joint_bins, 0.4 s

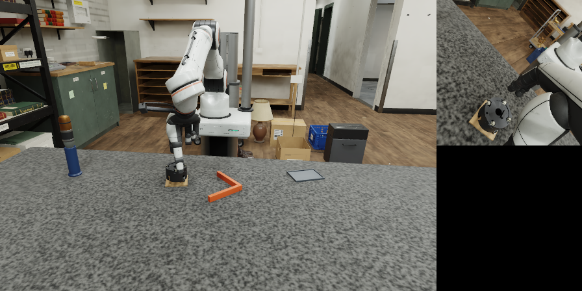R joints -1 48 65 -58 130 116, 622 -53 108, -2 0 -100, -95 -32 1, 136, tips 21 -12 176, 33 145 178, 9 147 178, -14 57 93, -30 56 85. Torso joints 457. Base. Camera 1462 179 487, -93 -11 -36, -12 99 1

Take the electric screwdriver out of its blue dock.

145 110 135 109 121 93 197 128 138 128 129 116 128 128 116 128 128 128 128 128 128 128 128 128 128 128
